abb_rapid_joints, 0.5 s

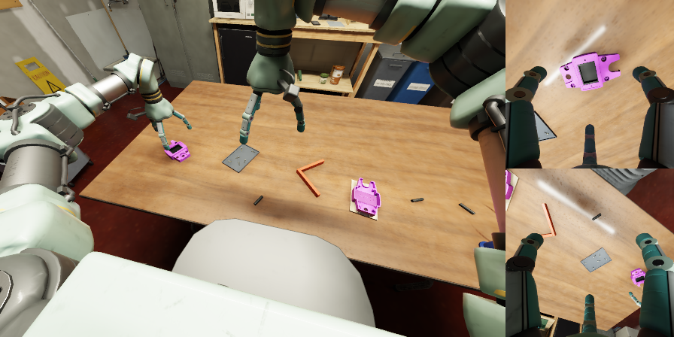R joints 113 4 -86 83 -109 120 131, 449 60 298, -1 0 -100, 0 100 0, 142, tips 0 -82 147, 71 41 147, -71 41 147. L joints 86 55 -83 68 -131 112 55, 561 464 102, 2 0 -100, 21 98 1, 139, tips 0 77 147, 67 -39 147, -67 -39 147. Torso joints 280. Base. Camera 101 19 549, 61 14 -78, 22 -98 0
T_ROB_R: MoveAbsJ [113.1,3.6,-86.4,83.0,-108.7,120.3,130.7], vmax, fine, tool0;
T_ROB_R: g_MoveTo 142.1;
T_ROB_R: Set_thumb [0.0,-81.8,146.7];
T_ROB_R: Set_index [70.7,40.7,146.7];
T_ROB_R: Set_middle [-70.8,40.7,146.7];
T_ROB_L: MoveAbsJ [85.7,54.7,-82.5,68.4,-130.7,111.9,55.0], vmax, fine, tool0;
T_ROB_L: g_MoveTo 138.6;
T_ROB_L: Set_thumb [0.0,77.0,147.0];
T_ROB_L: Set_index [66.8,-38.7,147.2];
T_ROB_L: Set_middle [-67.4,-38.6,147.3];
Set_torso [279.5];
Set_base [0.0,0.0,0.0];

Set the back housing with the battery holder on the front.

T_ROB_L: MoveAbsJ [83.1,53.2,-77.4,66.7,-135.6,115.8,92.9], vmax, fine, tool0;
T_ROB_L: g_MoveTo 134.4;
T_ROB_L: Set_thumb [0.0,76.3,146.3];
T_ROB_L: Set_index [66.2,-37.9,146.2];
T_ROB_L: Set_middle [-66.6,-38.5,146.6];
Set_base [0.0,-0.1,0.0];
